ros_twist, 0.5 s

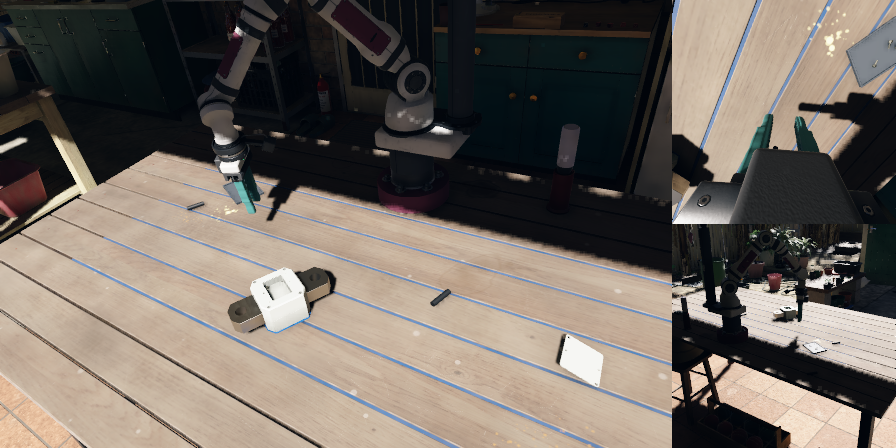R 272 -261 83, -14 -5 -99, -91 -40 15, 29. Camera 872 454 650, -63 -51 -59, -54 83 -14

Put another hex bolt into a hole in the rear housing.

twist: {linear: {x: -0.148, y: -0.177, z: -0.029}, angular: {x: 0.05, y: -0.19, z: -0.57}}
gripper: {position: 0.026}
